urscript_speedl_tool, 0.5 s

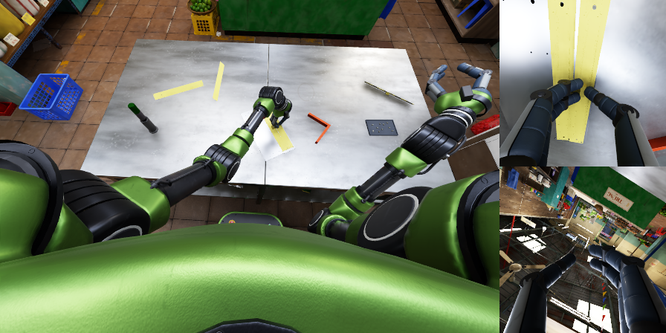R 544 347 408, 24 2 97, -81 56 19, 19, tips 0 -19 146, 12 17 147, -12 17 147. L 149 769 537, 0 100 0, 91 0 41, 3, tips 0 11 145, 12 -8 147, -12 -10 146. Base. Camera 1559, 0 93 36, 100 0 0

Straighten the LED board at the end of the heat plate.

speedl(in_tool([0.000, 0.000, 0.000, 0.00, 0.00, 0.00]), a=5) # right
rq_move(216) # right
set_thumb([0.000, 0.000, 0.000]) # right
set_index([0.000, 0.000, 0.000]) # right
set_middle([0.000, 0.000, 0.000]) # right
speedl(in_tool([0.000, 0.000, 0.000, 0.00, 0.00, 0.00]), a=5) # left
rq_move(255) # left
set_thumb([0.000, 0.000, 0.000]) # left
set_index([0.000, 0.000, 0.000]) # left
set_middle([0.000, 0.000, 0.000]) # left
set_base([0.000, 0.000, 0.000])
